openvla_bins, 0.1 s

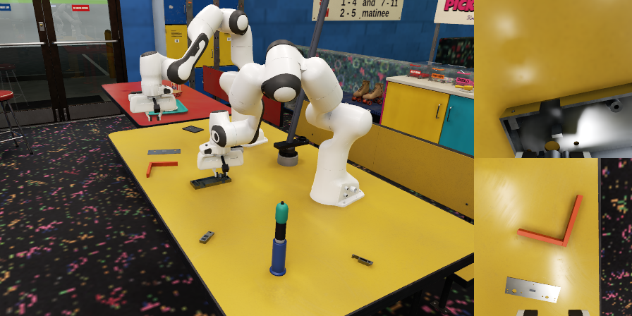R -372 -180 1641, -1 92 38, -93 13 -34, 24. L -71 69 1604, 1 92 39, -97 11 -23, 25. Camera 711, 1 -92 -39

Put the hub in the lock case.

128 128 128 128 128 128 75 128 129 128 128 128 128 1
